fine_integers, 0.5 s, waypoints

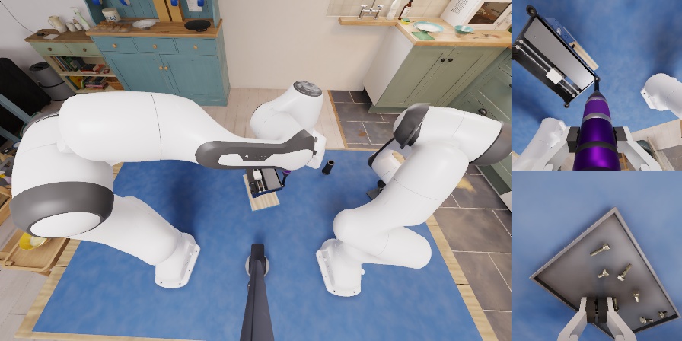R 391 -672 16, 0 0 -100, -97 23 0, 3. L 300 -101 382, 1 0 -100, -42 -91 0, 37. Camera -89 3 901, 55 2 -83, 4 -100 0
39135,-67205,1613,-19493,24568,5,266,29992,-10067,38155,-30652,6806,-110,3676

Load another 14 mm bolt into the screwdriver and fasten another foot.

39136,-67203,1618,-19498,24575,4,600,30004,-10074,37911,-30660,6813,-118,0
